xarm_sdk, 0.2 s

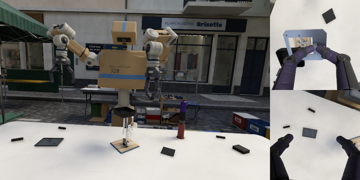R 350 -341 329, 0 0 -100, -25 97 0, 98, tips 0 -57 146, 0 57 147. L 483 192 281, 0 0 -100, 77 63 0, 1, tips 0 10 145, 0 -8 146. Base. Camera 1166 131 409, -99 -3 -14, -4 100 4
right.set_servo_cartesian([350.1, -340.7, 328.7, 180.0, 0.0, -165.3])
right.set_gripper_position(658)
right.move_thumb(0.0, -57.3, 146.1)
right.move_index(0.0, 56.9, 146.6)
left.set_servo_cartesian([483.2, 191.7, 281.3, 179.9, 0.1, 129.4])
left.set_gripper_position(7)
left.move_thumb(0.0, 9.7, 144.8)
left.move_index(0.0, -8.0, 146.1)
base.move(0.0, 0.0, 0.0)

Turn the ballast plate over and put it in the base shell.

right.set_servo_cartesian([350.2, -341.9, 328.4, 180.0, 0.0, -165.3])
right.set_gripper_position(659)
right.move_index(0.0, 57.1, 146.5)
left.set_servo_cartesian([483.2, 190.6, 282.2, 180.0, 0.1, 129.4])
left.set_gripper_position(0)
left.move_thumb(0.0, -14.0, 131.5)
left.move_index(0.0, 28.0, 121.1)
base.move(2.9, -53.3, 0.0)
